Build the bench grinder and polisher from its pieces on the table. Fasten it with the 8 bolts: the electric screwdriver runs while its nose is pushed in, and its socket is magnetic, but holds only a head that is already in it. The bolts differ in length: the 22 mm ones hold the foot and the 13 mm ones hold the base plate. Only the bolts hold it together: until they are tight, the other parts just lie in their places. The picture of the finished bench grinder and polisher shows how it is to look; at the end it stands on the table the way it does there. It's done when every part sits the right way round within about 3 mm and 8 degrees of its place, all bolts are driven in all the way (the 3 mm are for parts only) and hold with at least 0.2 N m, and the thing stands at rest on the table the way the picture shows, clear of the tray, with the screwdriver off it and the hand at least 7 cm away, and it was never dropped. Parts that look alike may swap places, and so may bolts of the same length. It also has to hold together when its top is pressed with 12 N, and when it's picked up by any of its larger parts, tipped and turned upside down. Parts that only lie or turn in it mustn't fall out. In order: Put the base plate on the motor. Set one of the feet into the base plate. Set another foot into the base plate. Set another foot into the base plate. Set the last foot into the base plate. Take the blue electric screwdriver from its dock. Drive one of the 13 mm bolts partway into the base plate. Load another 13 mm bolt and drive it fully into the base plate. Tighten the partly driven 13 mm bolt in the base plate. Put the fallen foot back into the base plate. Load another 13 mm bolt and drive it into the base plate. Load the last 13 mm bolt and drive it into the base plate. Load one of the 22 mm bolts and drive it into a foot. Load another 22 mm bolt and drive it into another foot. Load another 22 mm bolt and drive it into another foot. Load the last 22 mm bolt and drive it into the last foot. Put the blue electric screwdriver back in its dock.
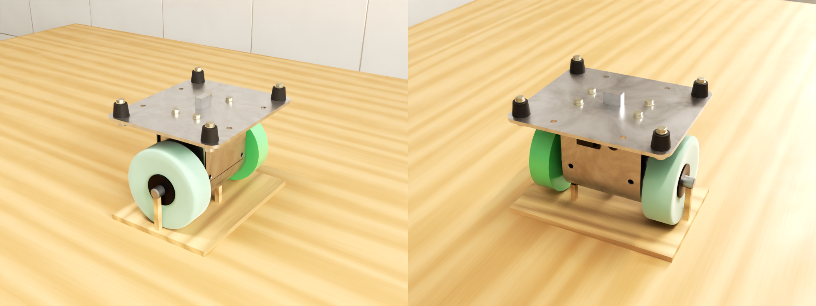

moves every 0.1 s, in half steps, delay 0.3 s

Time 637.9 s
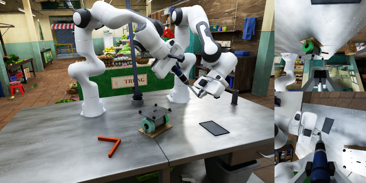C518 R549547474563576516438562451031e429474535 L582588483434572482526500403003e587472576

hold
hold
hold
L498498499
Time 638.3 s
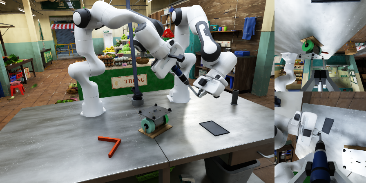C518 R549547474563576516438562451031e429474535 L581587483434572482526500403002e587472577

L502502501
L504506501
L504504501
hold
